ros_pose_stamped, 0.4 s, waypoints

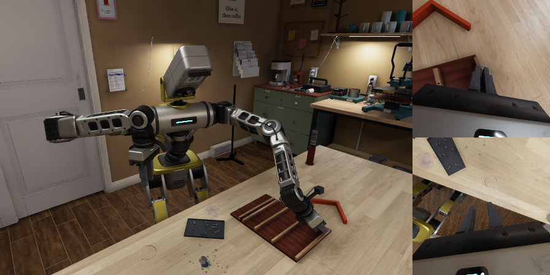R 384 -225 255, 0 0 -100, 77 -64 0, 27. L 614 346 41, 18 65 -73, 96 -27 0, 6. Base. Camera 1121 -346 679, -85 38 -36, 41 91 0
right_pose: {position: {x: 0.3845, y: -0.2245, z: 0.2549}, orientation: {x: 0.904, y: 0.427, z: 0.000, w: 0.001}}
right_gripper: {position: 0.0274}
left_pose: {position: {x: 0.6137, y: 0.3456, z: 0.0414}, orientation: {x: -0.741, y: -0.564, z: -0.290, w: 0.221}}
left_gripper: {position: 0.0061}
base: {forward: 0.0000, left: 0.0000, turn_left: 0.000}

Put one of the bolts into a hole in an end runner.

left_pose: {position: {x: 0.6136, y: 0.3465, z: 0.0376}, orientation: {x: -0.741, y: -0.564, z: -0.290, w: 0.221}}
left_gripper: {position: 0.0002}
base: {forward: 0.0001, left: 0.0000, turn_left: 0.000}
